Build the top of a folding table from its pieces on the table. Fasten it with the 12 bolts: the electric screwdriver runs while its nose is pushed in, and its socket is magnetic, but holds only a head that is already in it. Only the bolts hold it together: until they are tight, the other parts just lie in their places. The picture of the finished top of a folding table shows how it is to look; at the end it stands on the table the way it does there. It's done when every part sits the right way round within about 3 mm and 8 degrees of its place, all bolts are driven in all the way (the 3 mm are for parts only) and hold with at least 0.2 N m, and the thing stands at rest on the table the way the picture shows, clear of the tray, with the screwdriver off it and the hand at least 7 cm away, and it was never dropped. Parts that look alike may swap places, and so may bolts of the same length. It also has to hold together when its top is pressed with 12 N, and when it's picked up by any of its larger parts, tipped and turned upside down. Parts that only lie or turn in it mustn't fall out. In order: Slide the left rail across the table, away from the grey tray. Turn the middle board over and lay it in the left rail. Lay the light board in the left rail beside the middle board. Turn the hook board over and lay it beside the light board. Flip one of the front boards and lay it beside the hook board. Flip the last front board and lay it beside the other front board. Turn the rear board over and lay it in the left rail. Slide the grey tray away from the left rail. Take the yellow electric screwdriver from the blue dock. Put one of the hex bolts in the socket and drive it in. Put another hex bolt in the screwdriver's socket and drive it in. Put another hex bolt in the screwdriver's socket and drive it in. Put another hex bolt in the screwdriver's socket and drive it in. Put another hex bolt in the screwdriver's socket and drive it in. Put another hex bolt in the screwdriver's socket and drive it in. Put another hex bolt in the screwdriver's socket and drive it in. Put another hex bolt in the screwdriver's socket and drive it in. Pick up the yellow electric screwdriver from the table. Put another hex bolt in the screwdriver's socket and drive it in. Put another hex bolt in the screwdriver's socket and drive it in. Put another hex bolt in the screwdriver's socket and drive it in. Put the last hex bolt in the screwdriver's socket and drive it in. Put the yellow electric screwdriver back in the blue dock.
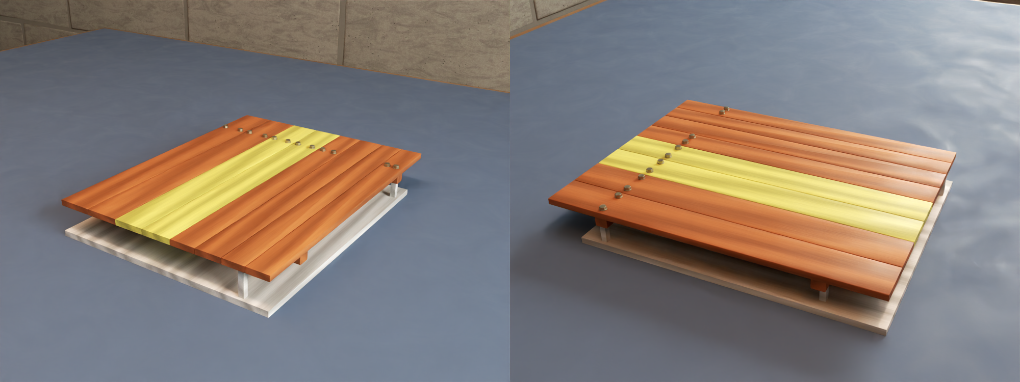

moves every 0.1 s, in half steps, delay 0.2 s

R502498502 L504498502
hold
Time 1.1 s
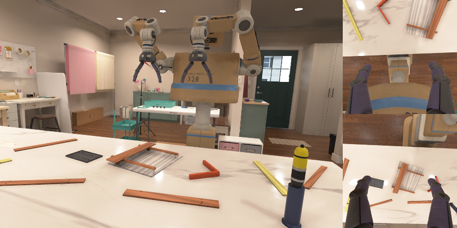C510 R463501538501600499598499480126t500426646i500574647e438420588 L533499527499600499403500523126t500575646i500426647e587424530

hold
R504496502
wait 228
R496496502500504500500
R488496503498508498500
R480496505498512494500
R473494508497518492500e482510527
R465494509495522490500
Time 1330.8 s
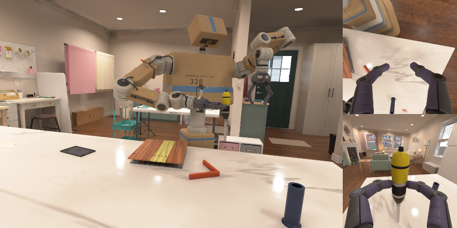C510 R561529473590506457458496409025t500478630i500519630e442514503 L606523511501600501600499494047t500532646i500468647e647438548

R559502544502492504500 L445494486498522502500
R553500538500492504500 L461494491498516502500
R540500529500494504500 L478496496500510502500
R530498522 L490498499
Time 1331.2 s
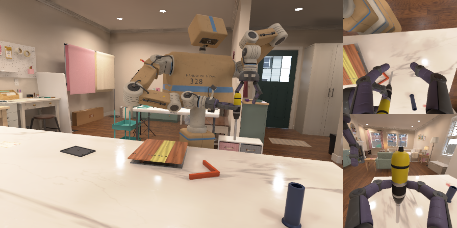C510 R575531483593509464464497407025t500478630i500519630e454519500 L589522506501600501596499473047t500532646i500468647e633436541

R519498515500498502500
R513498511 L500498502498500500500
R504496506500498500500
hold
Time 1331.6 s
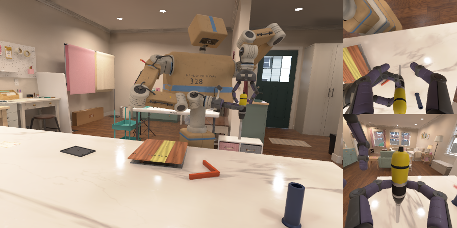C510 R582531488594511466466496406025t500478630i500519630e461521499 L586522505501600501595500468047t500532646i500468647e630436540

hold
hold
Rt500513493
hold
hold
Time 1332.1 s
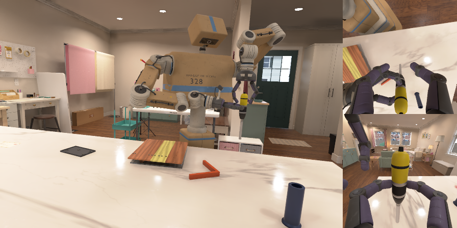C510 R583531488594511467467497406025t500478630i500519630e461521499 L586522505501600501595499468047t500532646i500468647e630436540

hold
hold
hold
hold
hold
hold
hold
hold
hold
hold
hold
Ri500479487
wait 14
L498498502
L496498494
L493498482
L487500465
L480502451
L478502444500500500500
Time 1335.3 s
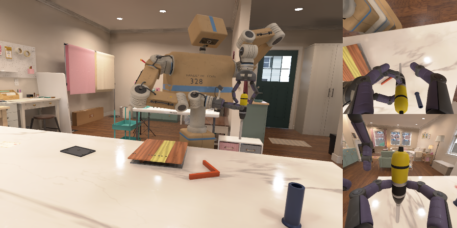C510 R583531488594511467467497406025t500478630i500519630e461521499 L585522503501600501595500468047t500532646i500468647e629436539

L475506440
L480514449
L487520463498500502500
L495528480
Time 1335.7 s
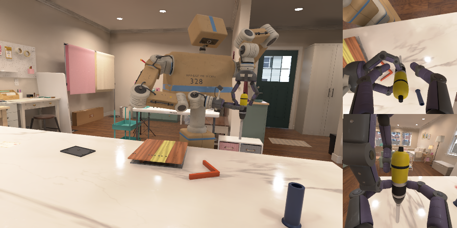C510 R582531488594511467467496406025t500478630i500519630e461521499 L581523491501600502595500468046t500532646i500469646e618440535

L497534492
L500528500
L500520502
L500512504
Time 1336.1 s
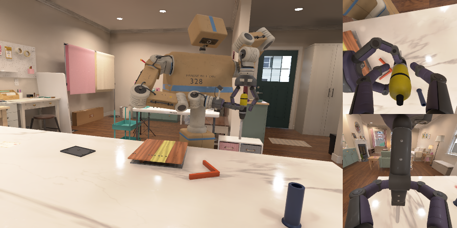C510 R582531488594511467467497406025t500478630i500519630e461521499 L579529485500600502595501468046t500532646i500469647e613445531

L502506504
hold
hold
L500500504
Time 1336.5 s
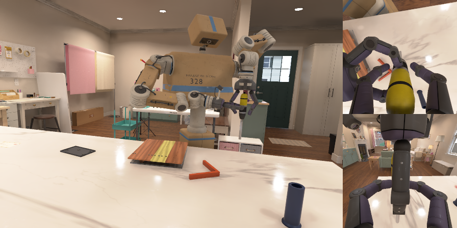C510 R582531488594511467467497406025t500478630i500519630e461521499 L579533485500600501595501468046t500532646i500469647e614447530

hold
hold
hold
hold
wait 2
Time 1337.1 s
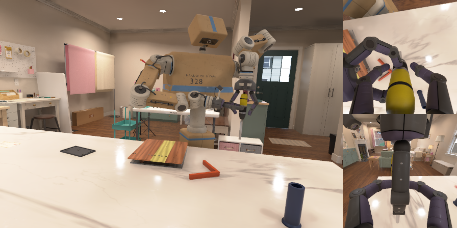C510 R582531488594511467467497406025t500478630i500519630e461521499 L579533485500600501595501468046t500532646i500469647e614447530

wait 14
Lt500496500i500503500
Lt500495500i500505500
Lt500495500
Lt500495500i500505500
Lt500495500i500505500
Lt500495500i500505500
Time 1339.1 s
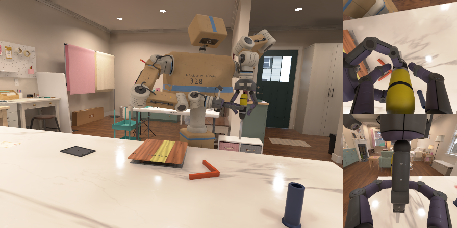C510 R582531488594511467467497406025t500478630i500519630e461521499 L579533485500600501595501468037t500527646i500473646e614447530

Lt500499500i500505500
Li500501500
Lt500492497i500511496
Lt500482494i500523491
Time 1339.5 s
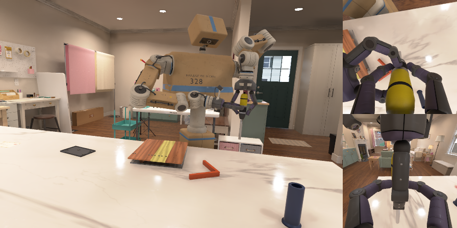C510 R582531488594511467467497406025t500478630i500519630e461521499 L579533485500600501595501468030t500524646i500477647e614447530

Lt500474489i500533484
hold
Li500533484
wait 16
Rt500512494i500481489
Rt500506498i500491496
Rt500499500i500500501
Rt500497500i500502500
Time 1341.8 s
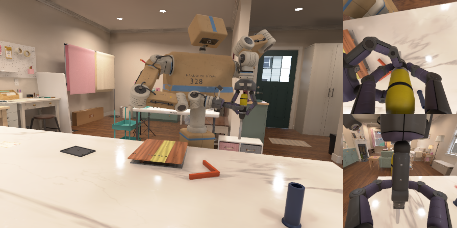C510 R582531488594511467467497406025t500478630i500519630e461521499 L579533485500600501595501468026t500521646i500479646e614447530

R502498502t500496500i500504500
Rt500490500i500512500
Rt500490500i500512500
Rt500495500i500508500
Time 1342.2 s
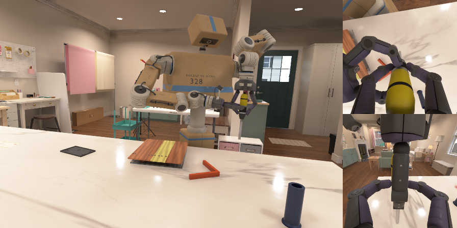C510 R582531488594511467467497406030t500475630i500521631e461521499 L579533485500600501595501468025t500521646i500479646e614447530

Rt500501500i500502500
hold
hold
R498498504
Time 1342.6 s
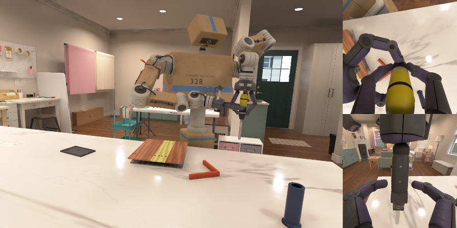C510 R582531488594511467467497406048t500467630i500532631e461521499 L579533485500600501595501468025t500521646i500479646e614447530

R496498504
R484496507e488494497 L502494502
R471494512 L502492502
R457492519 L500488504
R446492524 L500486504
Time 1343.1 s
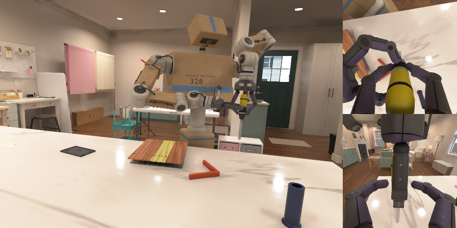C510 R581531489594511467467497406046t500469630i500531631e460520499 L579533485500600501595501468025t500521646i500479646e614447530

R447492522 L500486504
R455494517 L500488502
R473494512 L502492502
R487494509
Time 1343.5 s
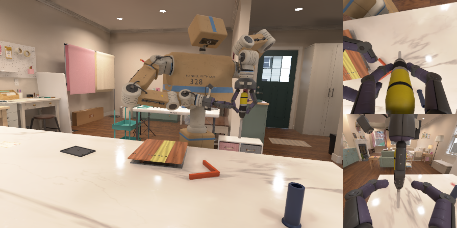C510 R570530492594511467467497406046t500469630i500531631e449519502 L579531485500600501595501468025t500521646i500479646e614446531

hold
R500498504
hold
hold
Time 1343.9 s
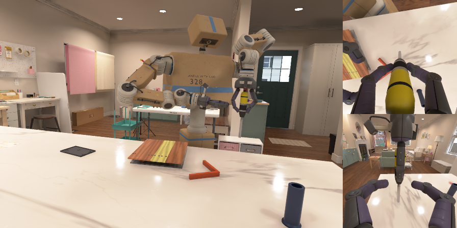C510 R566530494594511467467497406046t500469630i500531631e445518504 L579531485500600501595501468025t500521646i500479646e614446531

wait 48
Rt500502500i500496500
R498498502494498502500t500510500i500488500 L508494505500498500500
R496500500488496505500t500514500i500488500 L516490505500496500500
R494500496477490508500i500488500e489474491 L533486506500492500500e516488505
R492500495465484511500t500508500i500488500 L546482505500488498500
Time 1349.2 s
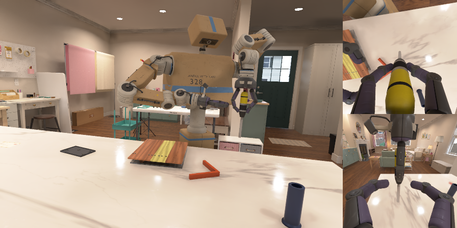C510 R566530494594511467468495405039t500472630i500527631e445518504 L579530485500600501595501468025t500521646i500479646e614446531

R485502493453480516500t500505500i500495500 L559478506500484500500
R483504491445476518500t500505500i500495500 L567476505500480500500
R483504489443474518500t500498498i500494497 L571476505500480498500
R481504487443474518500t500502496i500486493 L573476507500480498500
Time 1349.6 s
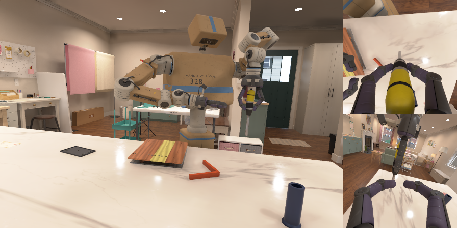C510 R563531492596511474479469407013t500485631i500514631e441512502 L588528485500600501597500477025t500521646i500479646e621443533

R481504489443474516500t500507494i500482489 L573476507500480500500
R483502491443472514500t500508496i500488493e493460488 L573474507500480500500
R483502489443472514500t500501503i500509505 L573474505500480498500
R481502489443472514500 L573474505500480498500
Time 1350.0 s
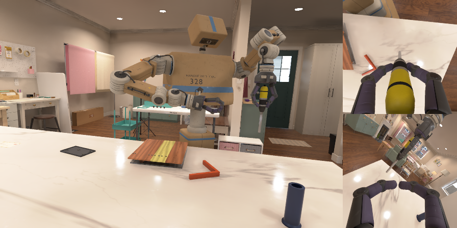C510 R559533488598515487501432427000t500488627i500502625e437504501 L604523485500600501600500492025t500521646i500479646e631441537

R481504489443472514500 L569474505500480498500
R481502489443470514500 L573474507500478498500
R483502489443468512500 L563478505500482500500
R483502491445468510500 L552482504500486500500
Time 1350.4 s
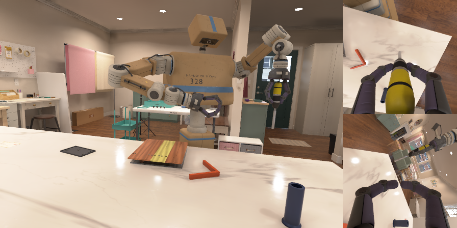C510 R555533485598521498518411458003t500489629i500509629e435497500 L617519486501600501600499505025t500521646i500479646e638439541

R481502489443466510500 L538484503500490498500e498494504
R481504489445466510500 L524488504500492498500
R481504489445466510500 L512492505
R481502489447466510500e519460483
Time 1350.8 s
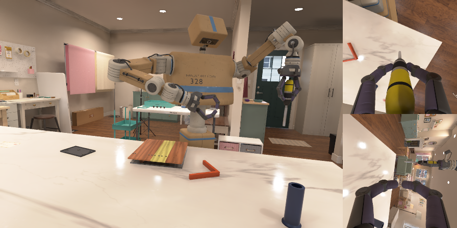C510 R551534481594532511531405510005t500489630i500511630e436491498 L631515486501600501598499518025t500521646i500479646e641438544

R481502491447464510500
R483502491447462510500
R483502491449460510500
R481504489449460510500
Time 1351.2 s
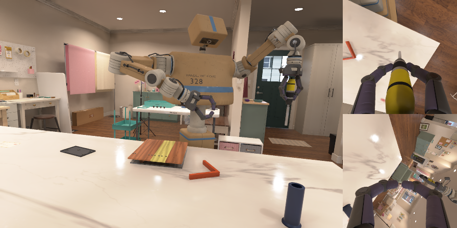C510 R547534478588544519528421554006t500489630i500511630e438483495 L633514486501600501598499520025t500521646i500479646e641437544

R481502489450460508500
R481502489452458508500
R481502489453456510500
R481502489451454512500
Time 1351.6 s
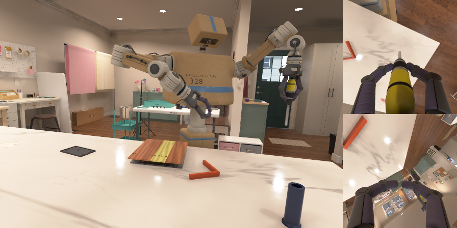C510 R543535475578557524511449585006t500489630i500511630e442476493 L633514486501600501598499520025t500521646i500479646e641437544

R481502491453454512500e537450491
R481502491455452511500
R481504489457452511500
R479504490459450511500
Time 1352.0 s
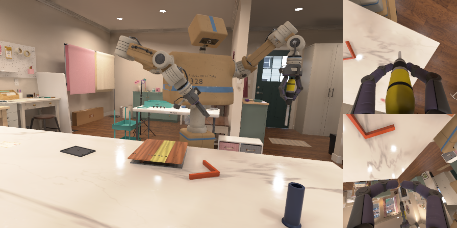C510 R540536473565571526482482597006t500489630i500511630e448466491 L633514486501600501598498520025t500521646i500479646e641437544

R479504490461450513500
R479502490461450515500e542472497
R479504490463446517500e540480495
R477504492465446517500
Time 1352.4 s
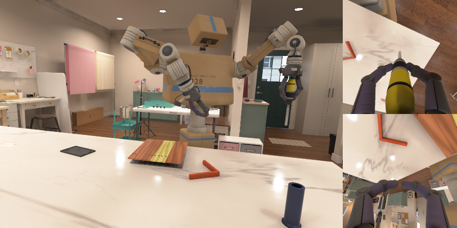C510 R535538472550583524448507585006t500489630i500511630e456458490 L633514486501600501598499520025t500521646i500479646e641437544

R477504490467446517500e542482497
R477506490469446520500
R477506488474444522500e548490496
R475506488476444522500e544496495
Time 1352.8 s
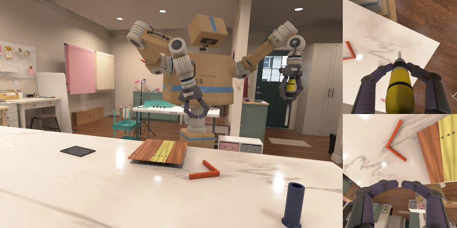C510 R530539470532593517418518555006t500489630i500511630e463453490 L633514486501600501598499520025t500521646i500479646e641437544

R475508490478444522500e542500495
R475506490482450521500
R479504492485458519500e538496499
R485502493489468515500e528504498
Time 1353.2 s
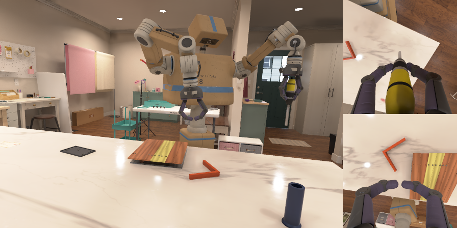C510 R525542468514599509403512519006t500489630i500511630e471451490 L633514486501600501598499520025t500521646i500479646e641437544

R492502499493480509500
R494500500496492504500
R496498502498498502500
R498498502
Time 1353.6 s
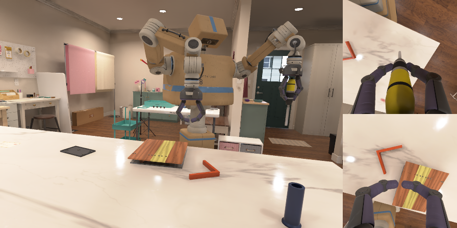C510 R520544466500600501401500489006t500489630i500511630e475451490 L633514486501600501598499520025t500521646i500479646e641438544

hold
hold
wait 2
B499497497
B494488488
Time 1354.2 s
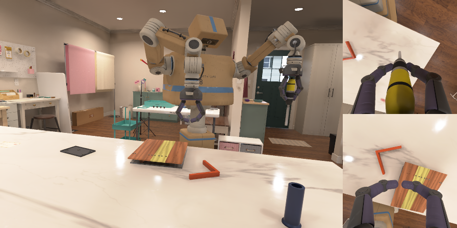C510 R520544466499600500401499488006t500489630i500511630e476450490 L633514486501600501598499520025t500521646i500479646e641437544

B487476475
B482465464
B479459458
B479459458
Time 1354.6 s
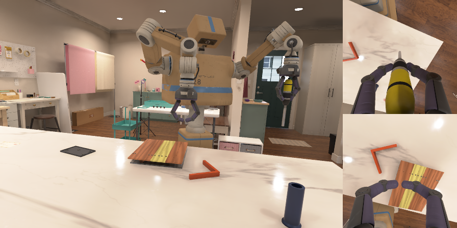C510 R512544468498600500400498492006t500489630i500511630e466450494 L625515484500600501599499516025t500521646i500479646e634437542

B481464463
B487475474
B494488487
B496489489
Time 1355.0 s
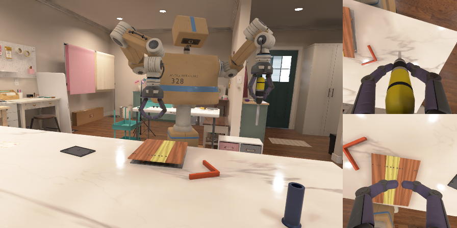C510 R477544477500600500400500504006t500489630i500511630e438450507 L592514479502600501600498504025t500521646i500479646e610437535

B494479480
B490466469
R482498507500500498500 B487458460
B486456458
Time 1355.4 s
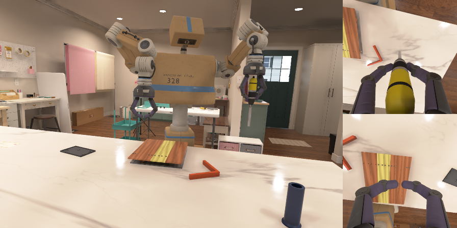C510 R468544480498600501400498509006t500489630i500511630e428450513 L583515477500600501600500500025t500521646i500479646e600438532

B488460462
B491468470
B495483483
B497490489
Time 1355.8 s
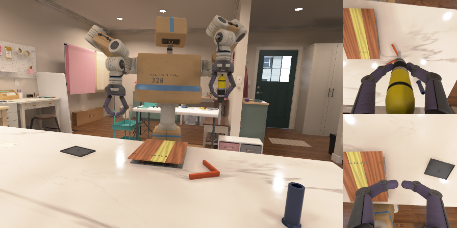C510 R434544492500600501402500520006t500489630i500511630e401450528 L547514475502600501599498488025t500521646i500479646e575437527

B497482483
B496468471
B495457461
B494452456
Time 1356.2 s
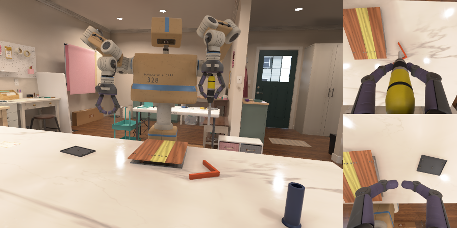C510 R425543496498600501403498525006t500489630i500511630e391450535 L537515473501600501598499483025t500521646i500479646e564438525

B495454458
B496463467
B497478480
hold
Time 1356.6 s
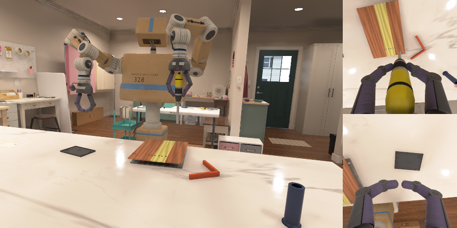C510 R395544508500600501406499535006t500489630i500511630e365450552 L504514474502600501596498472025t500521646i500479646e536437521

hold
hold
hold
hold
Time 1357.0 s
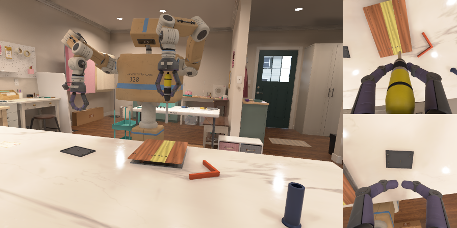C510 R385544514499600501408499540006t500489630i500511630e359450557 L492515474501600501595499468025t500521646i500479646e529438520

hold
hold
hold
hold
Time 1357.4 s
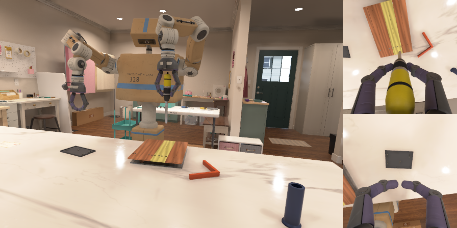C510 R384544514499600501408499540006t500489630i500511630e358450557 L491514474502600501595498467025t500521646i500479646e528437520

hold
hold
hold
hold
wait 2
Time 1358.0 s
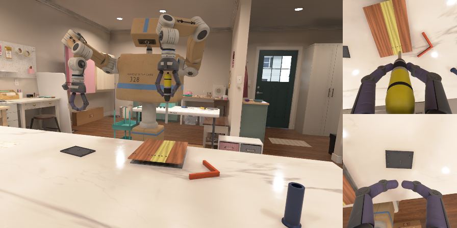C510 R384544514499600501408499540006t500489630i500511630e358450557 L492514474502600501595499468025t500521646i500479646e528437520

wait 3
R500506502e500516496 L500504504e493518492
R500520502e496536494 L500518504e495540486
R500534504e494554494 L500534504e497558484
R500544504e494564494 L500544502e497568486
R500554504e493574492 L502552504e495570488
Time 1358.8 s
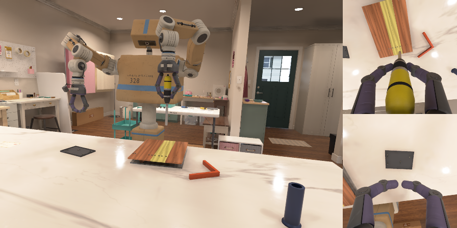C510 R384547514499600501408499540006t500489630i500511630e357454557 L492518474502600500595499468025t500521646i500479646e529441519

R502558502e495580492 L502558504e494570494
R500564502e495584492 L500564506e494572496
R500560502e498580496 L500558504e492568501
R500556504e498578496 L502556504e492566505
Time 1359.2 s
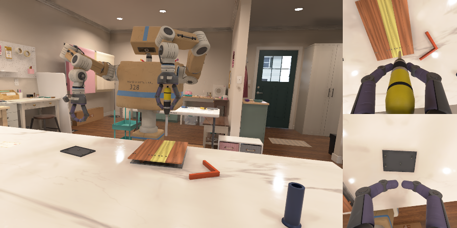C510 R384560514499600501408499540006t500489630i500511630e355469555 L492530474502600501595498468025t500521646i500479646e530455516

R500548504e498570498 L500546504e491558509
R500534502e500556500 L500530504e489546511
R500520502e502542500 L500518506e489534511
Le489520511
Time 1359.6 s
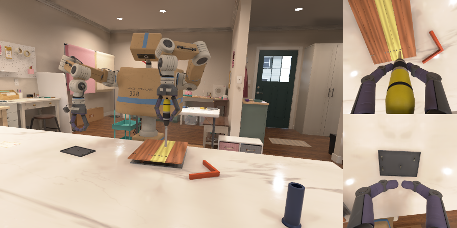C510 R384571514499600501408499540006t500489630i500511630e353484554 L492541474502600501595498468025t500521646i500479646e531467514

hold
hold
hold
hold
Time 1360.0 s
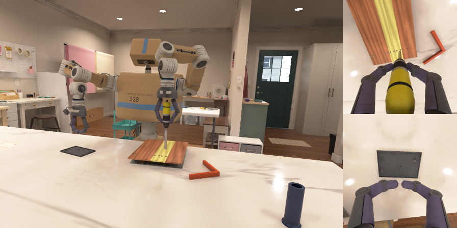C510 R384573514499600501408499540006t500489630i500511630e352490555 L492544474502600500595499468025t500521646i500479646e531471516

hold
hold
hold
hold
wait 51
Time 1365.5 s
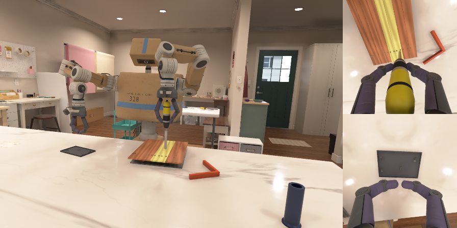C510 R384573514499600501408499540006t500489630i500511630e352490554 L492544474502600501595499468025t500521646i500479646e531471516

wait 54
R500498504
R500508504498502500500e502500498
R500522504496504502500e504500498
R500540504492506503500e504504496
R500556504490508505500
R500558504490510505500e501526492
